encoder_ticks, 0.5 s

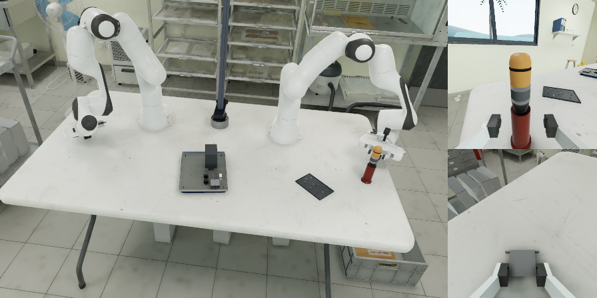R joints -51 25 3 147 -82 55 -10, 218 -694 22, -60 -51 -61, -65 76 0, 32. L joints -95 41 10 120 65 95 21, 300 763 120, 88 -47 5, -47 -88 0, 54. Camera 1648 198 1075, -80 -8 -60, -13 99 4
1471,2333,2088,3720,1116,2669,1935,32,968,2510,2163,3408,2788,3134,2289,54

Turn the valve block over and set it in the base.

1473,2333,2088,3719,1116,2668,1935,28,968,2510,2163,3408,2788,3134,2289,54
